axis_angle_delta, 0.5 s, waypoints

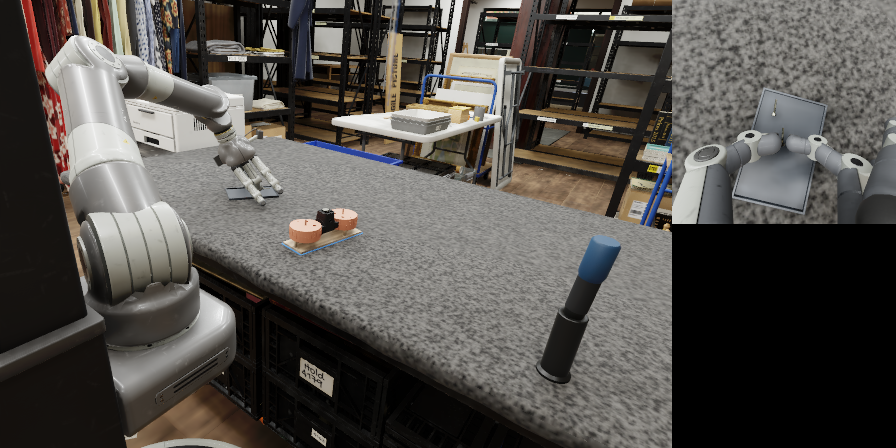R 648 391 16, 39 -20 -90, -36 -93 5, 5, tips 0 -15 158, 30 125 156, 0 13 160, -30 124 157. Base. Camera -186 -488 427, 76 52 -40, 59 -81 7

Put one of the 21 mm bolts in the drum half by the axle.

position: 0.2 0.0 -0.6; rotation: -0.03 0.01 -1.00 0.5; gripper: 0.5; thumb: 0.0 0.0 0.0; index: 0.0 0.0 0.0; middle: 0.0 0.0 0.0; ring: 0.0 0.0 0.0
base: 0.0 0.0 0.0
